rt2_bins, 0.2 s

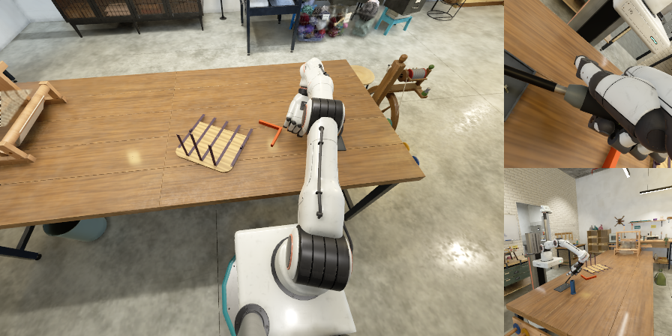R 652 -141 38, 3 19 -98, -97 24 2, 0, tips 92 136 112, 31 58 105, 8 55 82, -17 57 80, -41 64 74. Base. Camera 11 147 789, 53 -6 -85, -12 -99 0

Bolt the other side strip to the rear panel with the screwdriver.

0 142 160 139 140 121 117 255 128 128 128 128 128 128 128 128 128 128 128 128 128 128 128 128 128 128
